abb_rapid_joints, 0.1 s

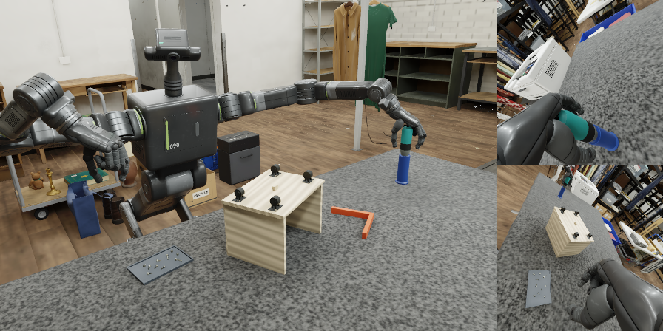R joints 130 70 -93 85 -57 87 141, 482 -366 283, 0 0 -100, 49 87 0, 21, tips 15 22 124, 15 72 125, 6 43 74, -10 40 66, -21 39 60. L joints 118 72 -104 61 77 -60 26, 561 664 150, 1 2 -100, -82 -57 -2, 62, tips 15 -8 125, 23 -85 125, 6 -85 125, -10 -40 66, -21 -39 59. Torso joints 175. Base. Camera 1326 -568 600, -77 53 -35, 58 81 -4
T_ROB_R: MoveAbsJ [129.5,69.9,-93.5,84.7,-56.8,86.8,140.9], vmax, fine, tool0;
T_ROB_R: g_MoveTo 21.1;
T_ROB_R: Set_thumb [15.4,21.6,123.9];
T_ROB_R: Set_index [15.5,72.1,125.2];
T_ROB_R: Set_middle [6.4,43.3,74.0];
T_ROB_R: Set_ring [-9.7,40.3,66.0];
T_ROB_R: Set_little [-21.4,38.7,59.7];
T_ROB_L: MoveAbsJ [118.0,72.5,-104.4,60.7,77.1,-60.1,25.5], vmax, fine, tool0;
T_ROB_L: g_MoveTo 61.7;
T_ROB_L: Set_thumb [15.2,-8.1,124.6];
T_ROB_L: Set_index [23.5,-84.7,125.4];
T_ROB_L: Set_middle [6.1,-85.0,125.1];
T_ROB_L: Set_ring [-9.6,-40.5,66.1];
T_ROB_L: Set_little [-21.4,-39.0,59.5];
Set_torso [174.8];
Set_base [0.0,0.0,0.0];

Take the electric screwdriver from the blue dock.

T_ROB_R: g_MoveTo 21.3;
T_ROB_R: Set_thumb [15.4,21.7,123.9];
T_ROB_R: Set_index [15.4,72.0,125.2];
T_ROB_R: Set_middle [6.4,43.6,73.8];
T_ROB_R: Set_ring [-9.7,40.4,66.0];
T_ROB_R: Set_little [-21.2,38.6,59.7];
T_ROB_L: MoveAbsJ [117.7,72.7,-104.5,61.2,77.0,-59.7,25.8], vmax, fine, tool0;
T_ROB_L: g_MoveTo 61.9;
T_ROB_L: Set_thumb [15.2,-7.9,124.6];
T_ROB_L: Set_index [23.5,-84.9,125.4];
T_ROB_L: Set_middle [6.1,-85.2,125.1];
T_ROB_L: Set_ring [-9.7,-40.5,66.1];
T_ROB_L: Set_little [-21.2,-39.1,59.2];
Set_base [0.0,-0.1,0.0];
